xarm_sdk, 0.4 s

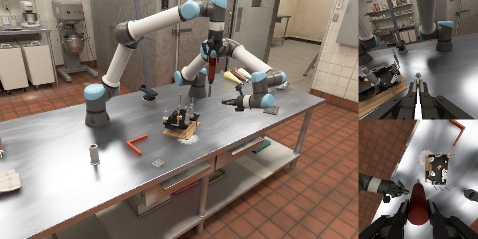R 523 75 443, -1 1 -100, -87 -49 0, 36. L 549 196 171, -93 -6 -35, 0 98 -18, 4. Camera 1461 -911 775, -68 56 -46, 62 79 4
right.set_servo_cartesian([523.5, 75.0, 442.7, 179.9, 0.9, -60.6])
right.set_gripper_position(362)
left.set_servo_cartesian([549.0, 195.8, 170.7, -153.4, -67.0, 155.0])
left.set_gripper_position(39)

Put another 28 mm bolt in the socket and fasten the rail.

right.set_servo_cartesian([523.2, 74.8, 443.7, 180.0, 0.9, -60.6])
right.set_gripper_position(4)
left.set_servo_cartesian([544.1, 115.0, 185.1, -164.2, -79.1, 175.7])
left.set_gripper_position(0)
